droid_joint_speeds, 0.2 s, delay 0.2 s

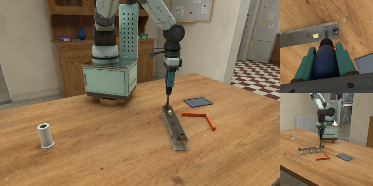R joints -28 42 55 123 -54 43 12, 130 344 193, 0 0 -100, -95 -30 0, 37. Camera 911 387 472, -89 -21 -40, -24 97 2

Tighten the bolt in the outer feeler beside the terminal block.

[0.02, 0.00, 0.00, 0.00, 0.00, 0.00, -0.02, 0.99]
